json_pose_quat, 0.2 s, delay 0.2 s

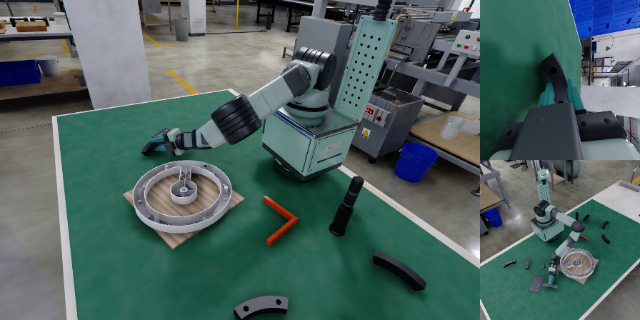R 453 -344 36, 57 -74 -36, 22 -28 93, 27. Camera 659 572 616, -45 -68 -58, -85 52 6
{"arm": {"position": [0.453, -0.344, 0.036], "rotation": [0.536, 0.780, 0.266, 0.184], "gripper": 0.027}}

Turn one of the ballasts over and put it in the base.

{"arm": {"position": [0.454, -0.343, 0.034], "rotation": [0.542, 0.776, 0.266, 0.183], "gripper": 0.037}}
